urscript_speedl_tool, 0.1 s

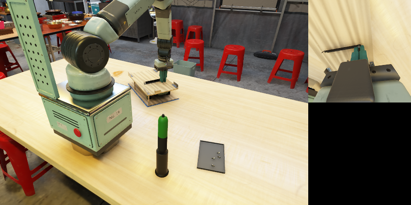R 47 497 1086, -3 100 8, 91 -1 42, 6. Camera 579, 0 51 86, 100 1 0

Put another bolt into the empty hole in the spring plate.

speedl(in_tool([0.000, 0.000, 0.000, 0.00, 0.00, 0.00]), a=5)
rq_move(201)
